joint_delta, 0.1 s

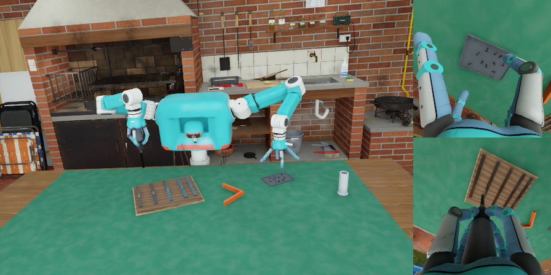R joints 104 51 -69 83 106 -103 -34, 503 -184 1061, 0 0 -100, 0 100 0, 22, tips 0 -17 123, 16 0 123, 0 19 122, -20 0 123. L joints 52 115 -66 129 -82 64 37, 295 469 860, 0 0 -100, 99 12 0, 89, tips 0 54 123, 95 0 110, 0 -49 123, -93 0 111. Torso joints 361. Base. Camera 1813 335 1543, -93 -14 -33, -13 99 -7

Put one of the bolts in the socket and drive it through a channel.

R501500500500500499500485t498518489i479505487m491469479r533505478 L481491502485492489736482t500492500i501500499m500512494r497500497 B500500500
